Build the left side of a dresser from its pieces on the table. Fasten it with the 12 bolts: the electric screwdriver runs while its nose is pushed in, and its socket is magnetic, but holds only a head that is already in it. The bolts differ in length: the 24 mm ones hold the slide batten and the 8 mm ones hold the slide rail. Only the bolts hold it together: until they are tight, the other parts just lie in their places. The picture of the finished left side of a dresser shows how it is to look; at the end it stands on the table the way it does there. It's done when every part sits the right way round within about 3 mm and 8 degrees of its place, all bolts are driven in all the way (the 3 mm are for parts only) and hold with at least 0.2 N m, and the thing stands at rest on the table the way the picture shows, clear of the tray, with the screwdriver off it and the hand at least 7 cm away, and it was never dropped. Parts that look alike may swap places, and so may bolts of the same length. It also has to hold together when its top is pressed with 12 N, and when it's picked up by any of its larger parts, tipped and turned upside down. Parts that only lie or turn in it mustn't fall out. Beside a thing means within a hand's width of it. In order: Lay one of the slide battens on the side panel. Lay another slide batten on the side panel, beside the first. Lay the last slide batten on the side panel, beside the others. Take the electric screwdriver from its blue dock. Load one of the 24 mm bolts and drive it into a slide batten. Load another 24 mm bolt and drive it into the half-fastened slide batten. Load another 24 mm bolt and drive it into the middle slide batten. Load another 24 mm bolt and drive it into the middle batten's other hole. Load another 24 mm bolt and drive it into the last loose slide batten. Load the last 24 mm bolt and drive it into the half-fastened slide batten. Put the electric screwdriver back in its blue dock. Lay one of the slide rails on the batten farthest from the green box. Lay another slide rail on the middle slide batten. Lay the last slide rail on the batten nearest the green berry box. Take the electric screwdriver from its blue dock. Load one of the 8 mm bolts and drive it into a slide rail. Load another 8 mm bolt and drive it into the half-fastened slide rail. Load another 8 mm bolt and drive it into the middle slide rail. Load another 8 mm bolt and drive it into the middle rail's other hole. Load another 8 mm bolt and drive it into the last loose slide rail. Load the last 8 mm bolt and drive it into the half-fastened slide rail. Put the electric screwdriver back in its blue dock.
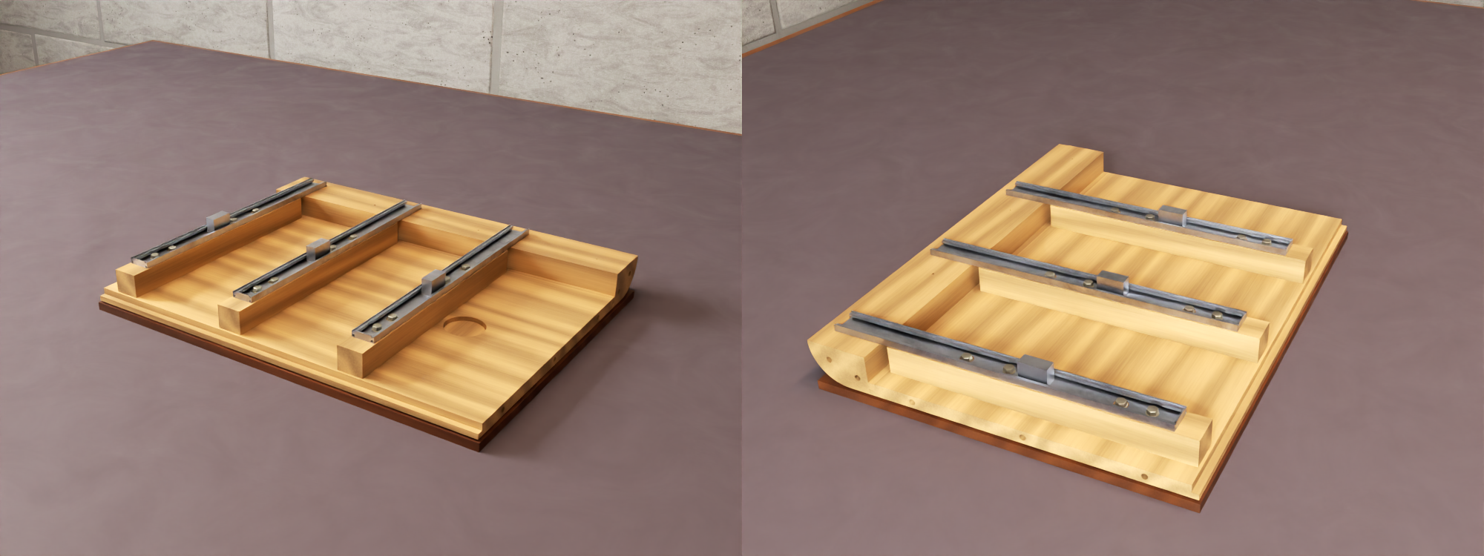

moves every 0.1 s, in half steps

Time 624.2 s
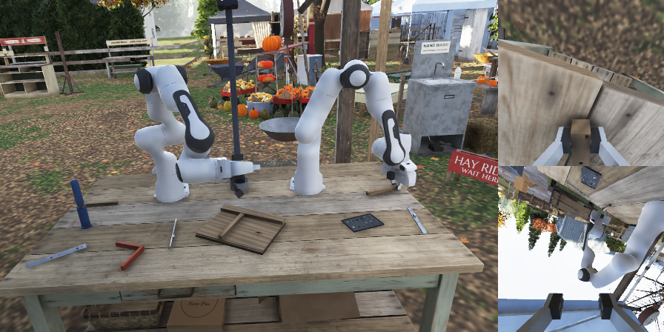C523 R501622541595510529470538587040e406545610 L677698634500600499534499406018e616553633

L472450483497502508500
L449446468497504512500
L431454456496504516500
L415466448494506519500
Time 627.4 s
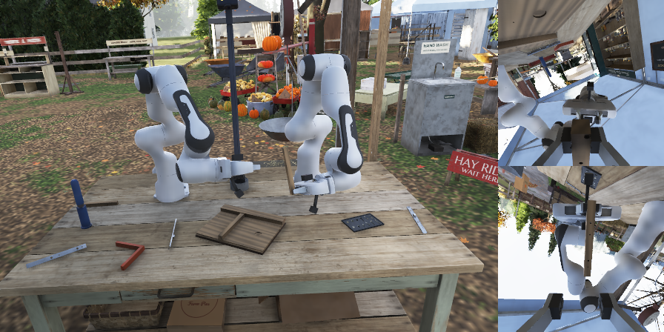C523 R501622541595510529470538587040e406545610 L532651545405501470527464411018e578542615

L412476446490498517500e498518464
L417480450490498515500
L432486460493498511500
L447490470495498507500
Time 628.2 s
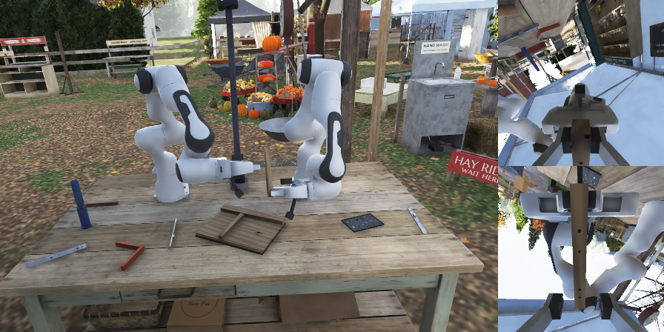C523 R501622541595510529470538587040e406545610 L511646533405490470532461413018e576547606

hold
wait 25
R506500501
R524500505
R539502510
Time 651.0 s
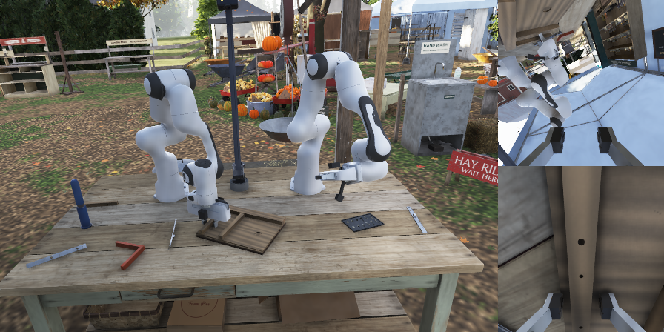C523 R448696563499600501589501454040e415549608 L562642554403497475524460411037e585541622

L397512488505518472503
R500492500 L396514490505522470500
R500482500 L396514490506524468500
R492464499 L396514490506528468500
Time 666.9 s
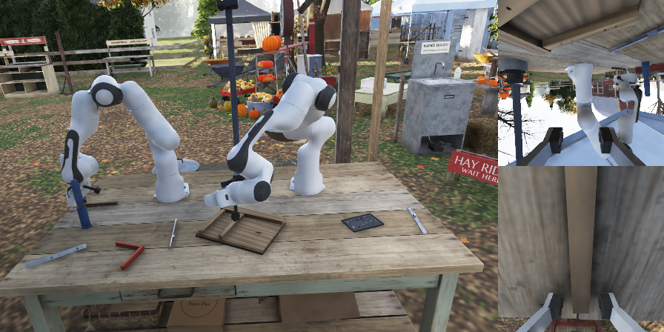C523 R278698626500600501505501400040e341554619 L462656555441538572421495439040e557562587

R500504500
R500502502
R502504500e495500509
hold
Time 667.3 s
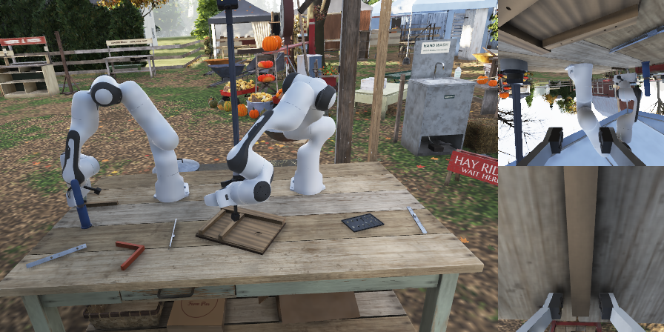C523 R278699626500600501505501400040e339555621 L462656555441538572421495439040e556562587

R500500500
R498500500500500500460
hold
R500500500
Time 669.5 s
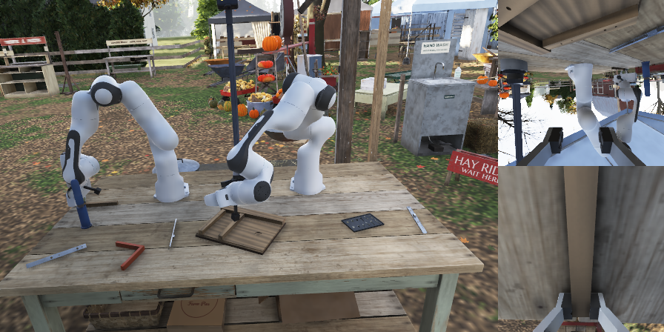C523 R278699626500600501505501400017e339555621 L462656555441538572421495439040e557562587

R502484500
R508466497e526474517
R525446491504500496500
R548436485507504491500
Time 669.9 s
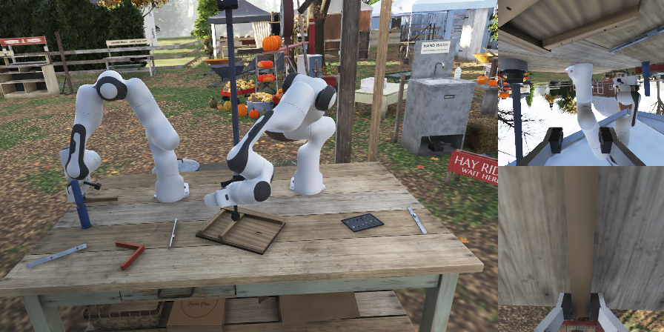C523 R281690625501600503505503400017e345550624 L462656555441538572421495438040e557562587

R571436478509512489500
R585444475512520487500
R593450474513524487500
R597452475515526490500
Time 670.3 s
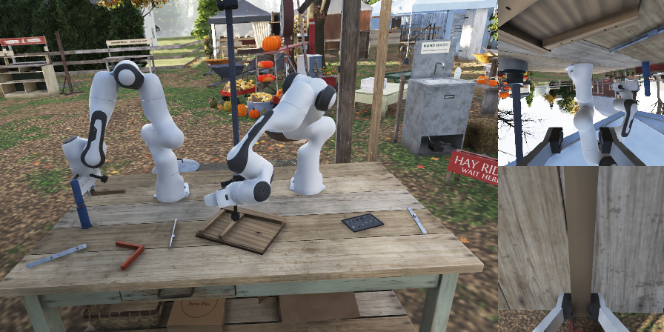C523 R299679620510599511489512401017e363540632 L462656555442538572421495439040e556562587

R598452473515530490500
R596452473517532492500
R598454473519534492500
R597454475521534494500e567498562
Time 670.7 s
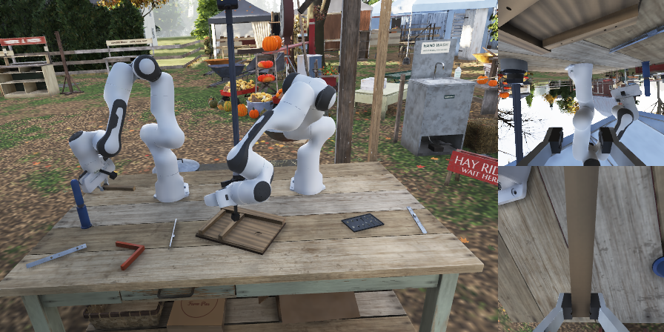C523 R320669614517596520466525409017e378536651 L462656555442538572421495439040e557562587

R597458475521536496500
R600460473523538497500
R602464469525538495500
R602466467527538495500
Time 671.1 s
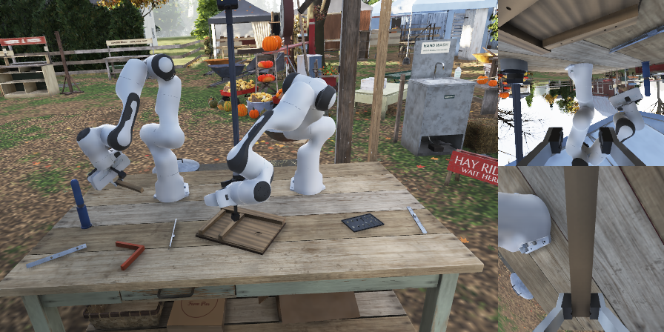C523 R340661608525592530443539428017e389537661 L462656555442538572421495439040e557562587

R602468469529540495500
R602470469531540493500
R604472470533540492500
R606474468535540490500
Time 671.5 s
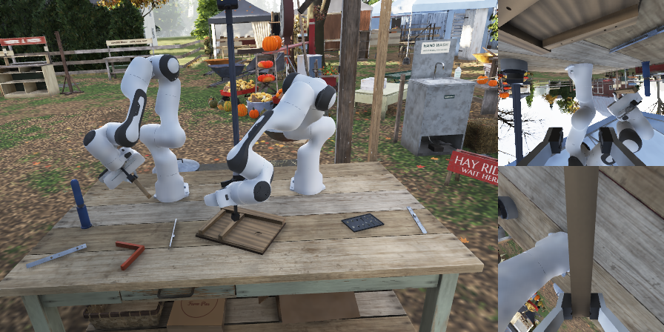C523 R362655602538583542427554459017e392537662 L462656555442538572421495439040e557562587

R606474468538538488500
R606474468540536486500
R606476468544536487500
R606478468546534485500
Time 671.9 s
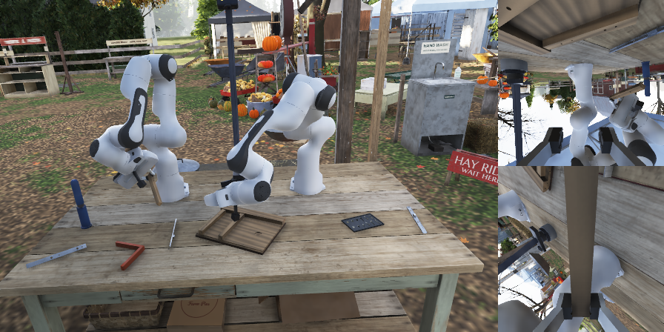C523 R384650595555565552425566497017e389536653 L462656555442538572421495439040e557562587

R606480468546532485500
R608482468546530487500
R607480466546526487500
R605480466546522487500
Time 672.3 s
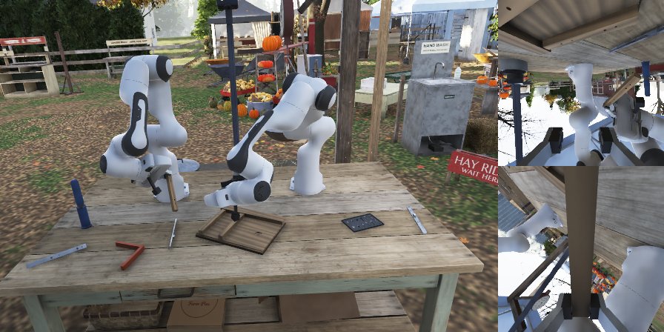C523 R404647590569545558431566530017e386535639 L462656555441538572421495439040e557562587

R605480464546518489500
R607480464543516493500
R607480464541514495500
R605480464537512494500
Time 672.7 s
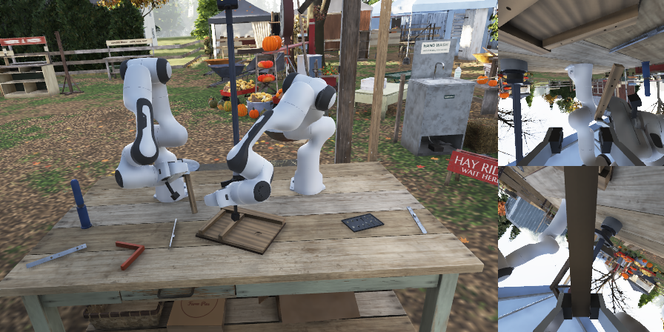C523 R429642581577520561439553559017e386537625 L462656555442538572421495439040e557562587

R605482466535508496500
R599482465530506497500
R584482467524506499500
R564484471516504498500
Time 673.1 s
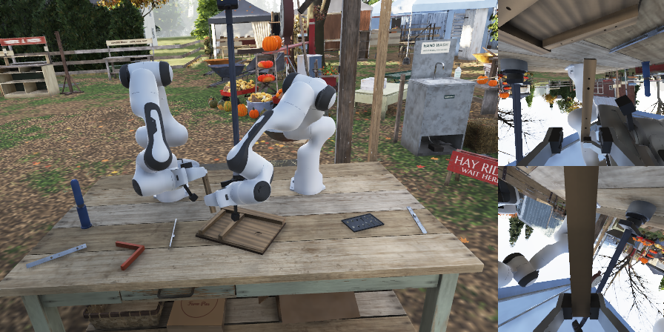C523 R447638575579508561442540571017e389540615 L462656555442538572421495439040e556562587

R545486475508504499500
R527488479
R513494487
hold
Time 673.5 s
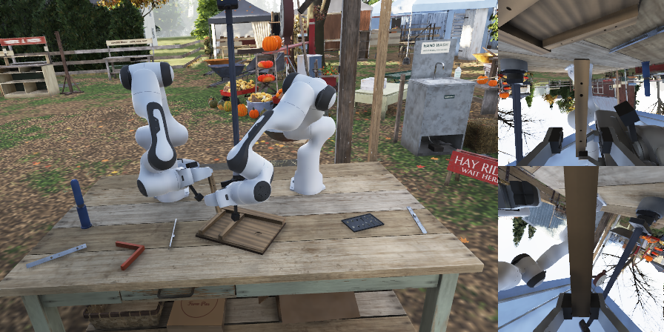C523 R452636571580506560443538572017e390541613 L462656555441538572421495439040e557562587

hold
hold
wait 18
L493506509
L483514522500502502500
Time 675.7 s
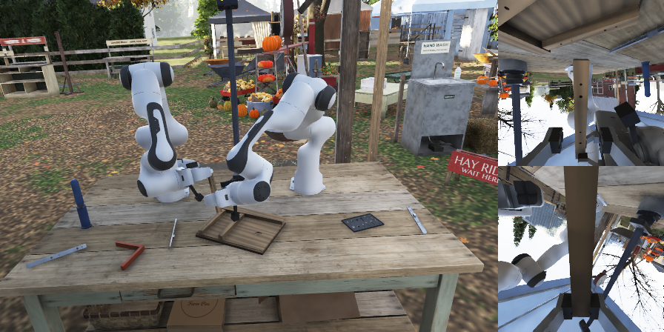C523 R452636571580506560443539573017e390541613 L461657556442538572421494439040e556562587

L476518532
L477518528
L483512522
L488510517
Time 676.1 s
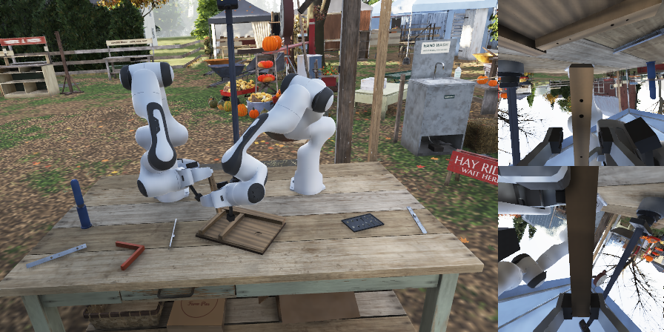C523 R452636571580506560443539573017e390541613 L457660562442538572421494439040e554563587

L493506509498500500500
L495502506
L498500502
hold
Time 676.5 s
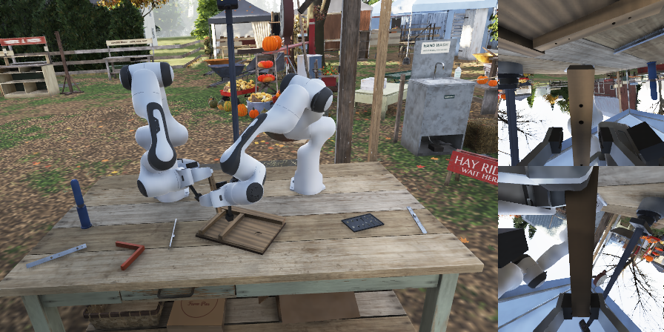C523 R452636571580506560443539573017e390541613 L456660563442538572421493439040e554563587

L500502502
L500500502500500500460
hold
hold
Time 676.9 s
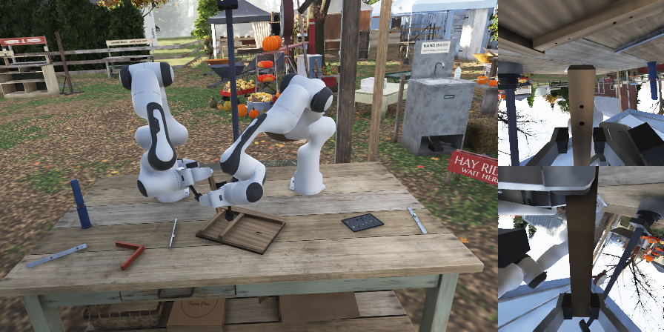C523 R452636571580506560443539573017e390541613 L456661563442538572421493439020e554563587

hold
R500500500502500500500
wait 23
R500500500500500500518
hold
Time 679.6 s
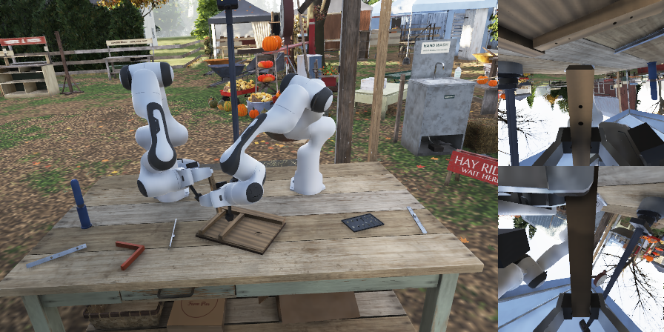C523 R452636571580506560443538573017e390541613 L456661563442538572421494439018e554563587

hold
hold
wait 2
R498500500
R483498490
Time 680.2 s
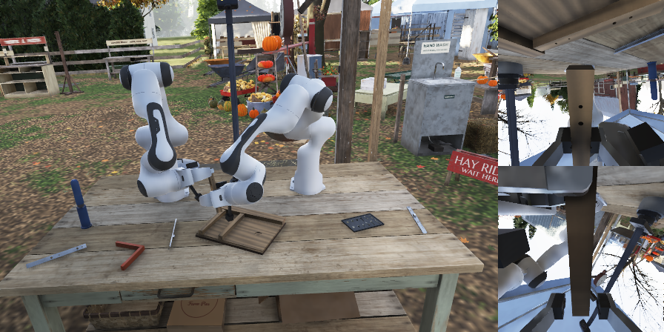C523 R452636571580506560443538573035e390541613 L456661563442538572421493439018e554563587

R466498476
R444498457
R427496448496498502500
R411496452487498505500
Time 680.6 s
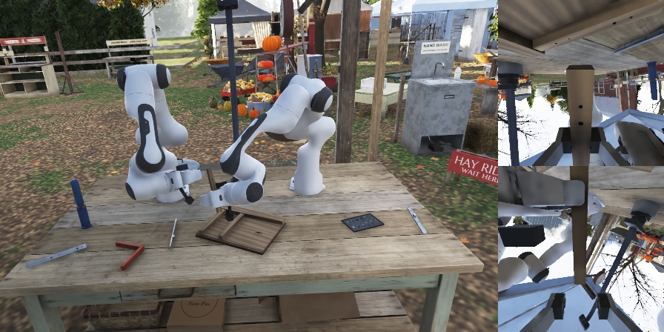C523 R441636564580507560443539572035e387543609 L456661563442538572421493439018e554563587

R401496469479498506500
R395496488473498509500
R395498500469496511521 L500500498
R396500510464494512500 L507496491
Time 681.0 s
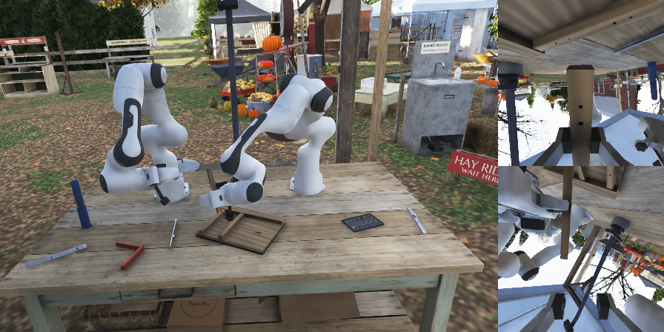C523 R420635560578523558439548563035e383541614 L456660563442538572421493439018e554563587

R396500514462492514500 L516494480498500500500
R395498518460490516500 L529500471482506500500
R395500518458488515500 L540512468462514500500
R393500518458484517500 L539522472450518500500
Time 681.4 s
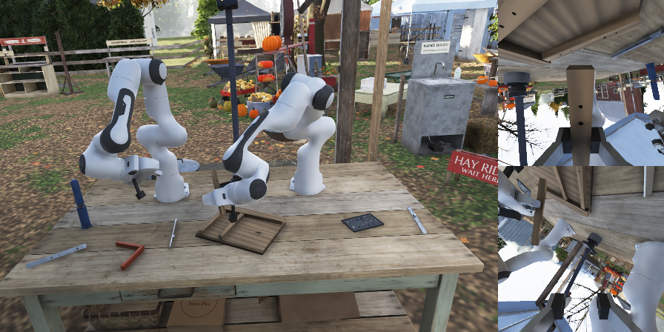C523 R397635563571546553431558543042e382537626 L462661557445548569418485445018e555560589

R393500518458482519500 L535528476444522498500
R393500518457482521500 L531530479442528495500
R393500520457480521500 L530530481442530493500
R393500520457478523500 L532530482445532492500
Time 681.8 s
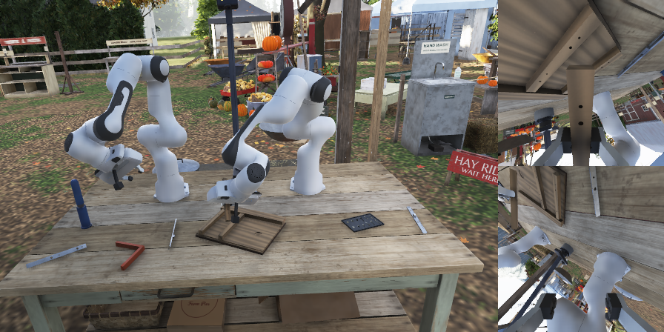C523 R374635567557570543419557516056e383535639 L469667552458573553410469471018e553555595

R395498518459476526500 L530528483445534490500
R395498516461476526500e520500551 L528526483447538486500
R394498516463476526500 L530528483449538484500
R394498516467474526500 L532528482452540482500
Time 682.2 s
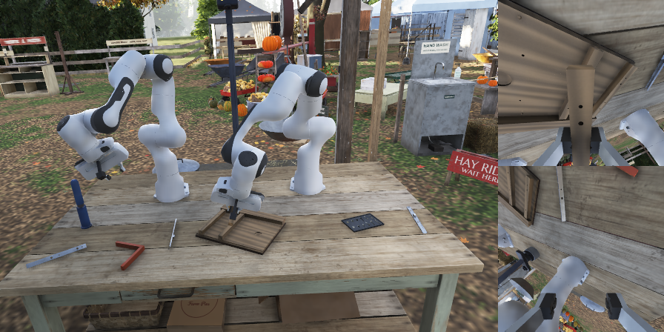C523 R352635570538589527410542486056e387535650 L476673549476592530404473508018e550551601

R394498516469474527500 L533530480454542481500
R392498516471476525500 L533534480458540479500
R391496518475478525500 L530538483464534480500
R391498518477480524500 L521536488478524485500
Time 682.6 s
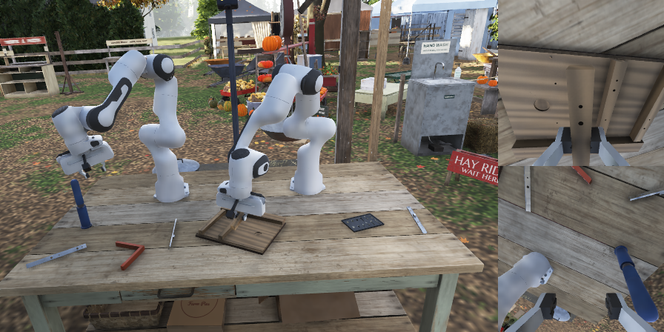C523 R329634574518598513410521463056e388536655 L483680544495600505409494540018e546551603

R394500516479480524500 L511534495489512491500
R402502515484484520500 L506522499
R412504514488488517500 L502508500
R434510511493492511500 L500500500
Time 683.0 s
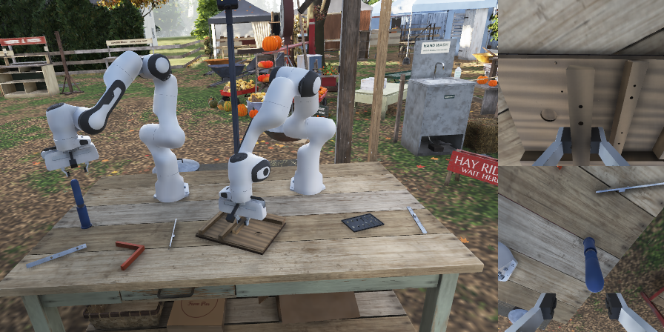C523 R308634577504600502413504451056e385536654 L484685543499600500411499545018e544553601

R461516506495496506500
R484512500
R496506500
R500500500500500502500
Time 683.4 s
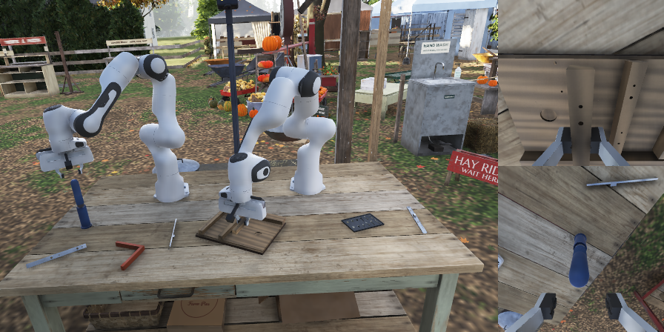C523 R303636578501600500414501449056e383536651 L484685544499600501411499545018e544553601

hold
hold
hold
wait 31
L502502498
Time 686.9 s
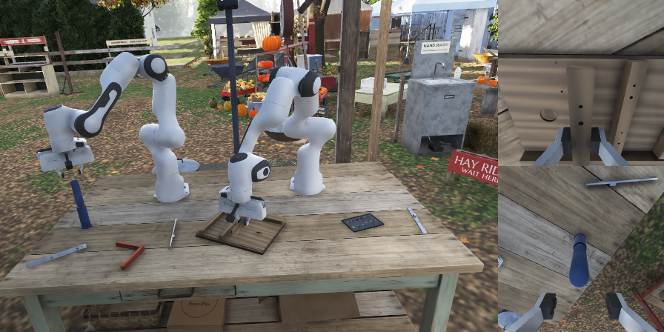C523 R303636578501600500414501449056e383536652 L484685544499600501411499545018e544553601

L511510493500502500500
L521518488
L528524487
L528524487498500498500
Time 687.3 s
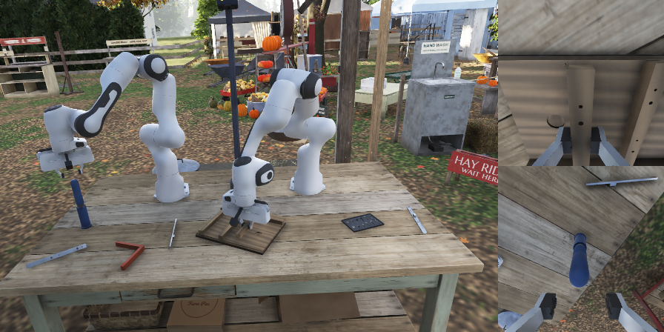C523 R303636578501600500414501449056e383536652 L489689541500600501411499546018e545554599

L521524490
L511522495e491510491
L504516496
L502512498
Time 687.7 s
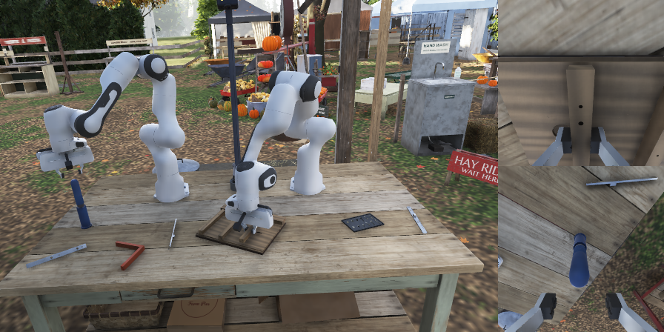C523 R303636578501600500414501449056e383536652 L491693540501600500411501546018e544557597

L500510502
L500508502
L500504500
L500504498
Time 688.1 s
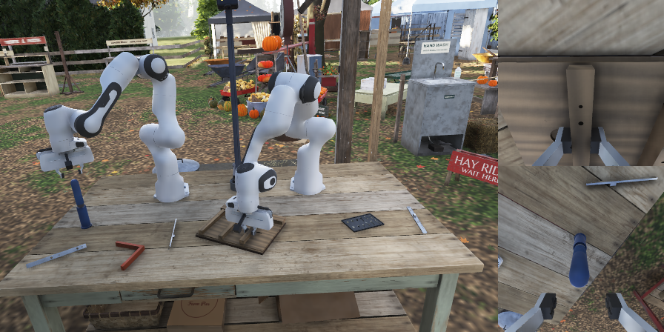C523 R303636578501600500414501449056e383536652 L491694540501600500411501546018e543558596

hold
L500502500
L500502500
L500504500
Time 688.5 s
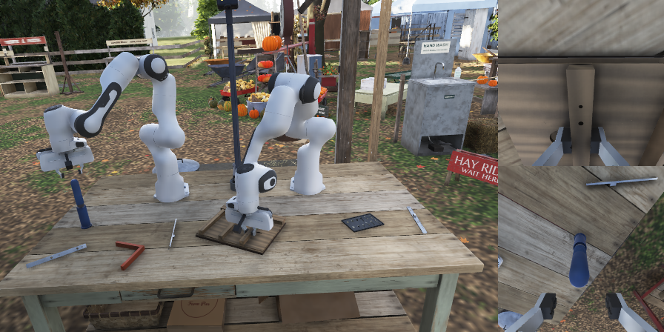C523 R303636578501600500414501449056e383536652 L491695540501600500411501546018e543558595

L500504500
L500504500
L502504500
hold
L502504500
hold
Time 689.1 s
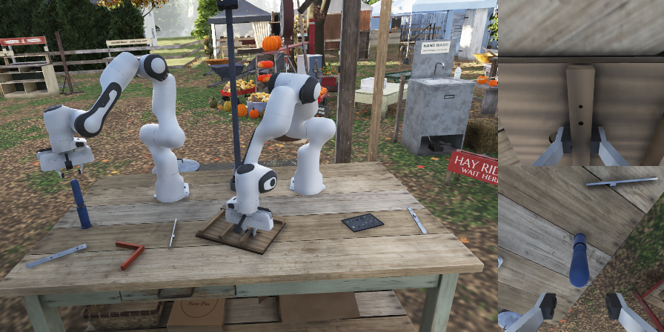C523 R303636578501600500414501449056e383536652 L491695540500600500411500546018e543558595

hold
hold
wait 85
R500504500 L500504500500500500522
R502520500
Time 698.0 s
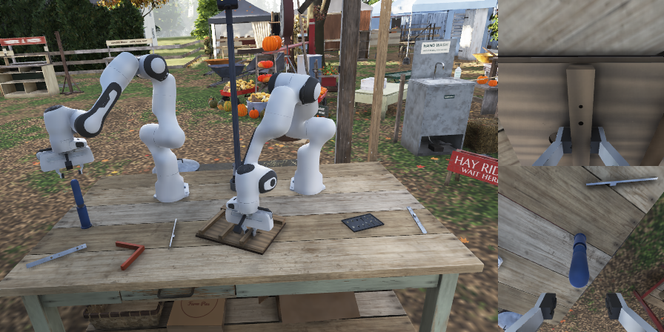C523 R303636578501600500414501449056e383536652 L491695540500600500411500546018e543558595

R504538502500500498496
R504546502
R502544502500500500491
R502544500 L500498500
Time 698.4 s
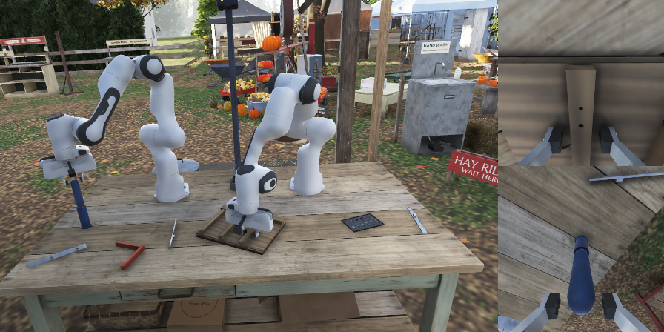C523 R303646578502600500414502449047e380535647 L491696540500600500411500546040e543559595

R500542500 L500496500
R500530500 L500486500
R500518500 L504472500
R500508500 L518454502
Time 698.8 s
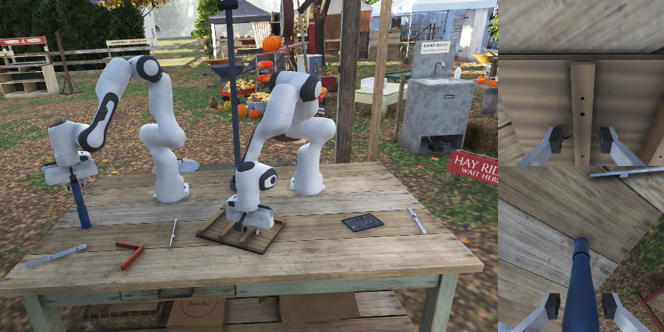C523 R303652578501600500414501449047e378536643 L492692540500600500411500546040e544557596

R500506500 L540446504500496500500
R500504500 L570456508500490500500
R500504500500500500460 L593474511502488500500
R500502502500500500460 L603490512502486500500
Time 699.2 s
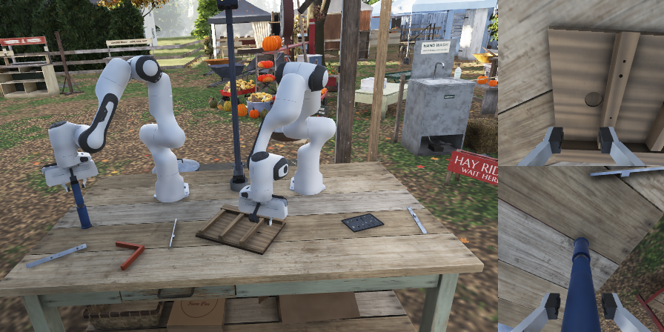C523 R303653578502600500414502449047e377536642 L508684542500600500408500540040e552549604

R500500500500500500460 L603498512500482500470
R500500500 L603502514500480500500
R500500500500500500468 L603504514500480500500
L605504514502478498500
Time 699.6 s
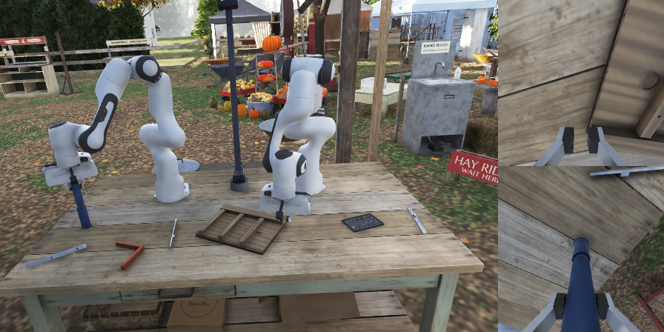C523 R303653578501600500414501449032e377536642 L530684545500600499404500526010e559545609

L605502514502478498500
L605502514500476500500
L603504514500476500500
L605502514500476500500
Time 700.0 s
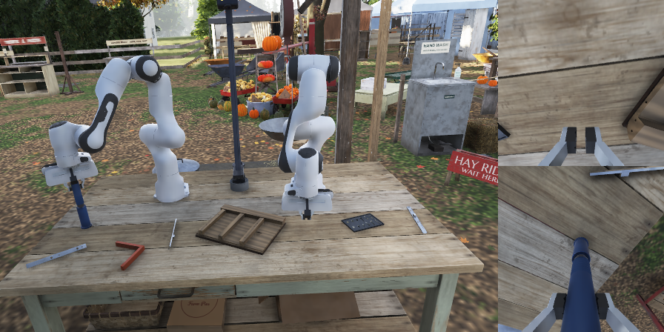C523 R303653578501600500414501449032e377536643 L552685548499600500400499509010e565543613

L605500514500476500500
L605502514500476498500
L603502512500478498500e519498506
L603502512500478500500
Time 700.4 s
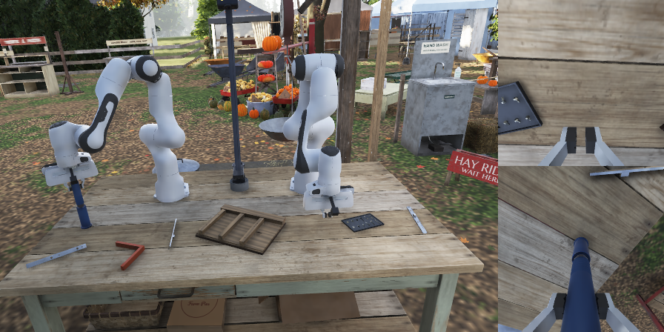C523 R303653578501600500414501449032e377536643 L574685551499600499400499492010e570542615

L603502514500478500500
L603504514502478498500
L603504514502480498500
L603504514500482498500
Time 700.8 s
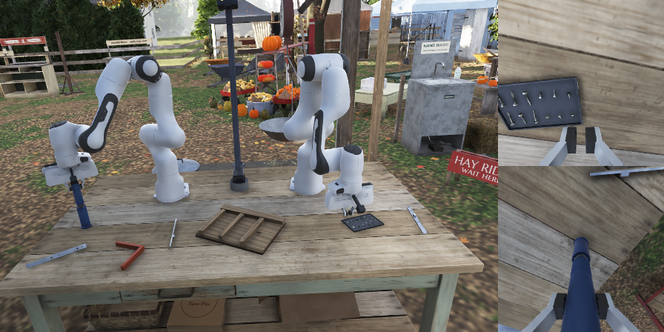C523 R303653578501600500414501449032e377536643 L597686554499600500403499477010e577542615

L601506511498484500500
L593514511500488500500
L578522509500490498500
L547528507500494498500
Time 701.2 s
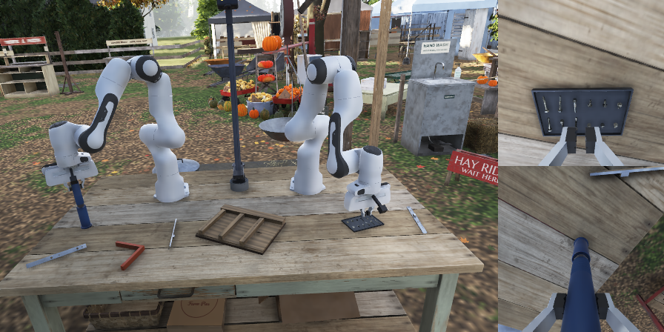C523 R303653578501600500414501449032e377536643 L615689556499600500405499469010e584545612

L520528504
L504518500
hold
hold
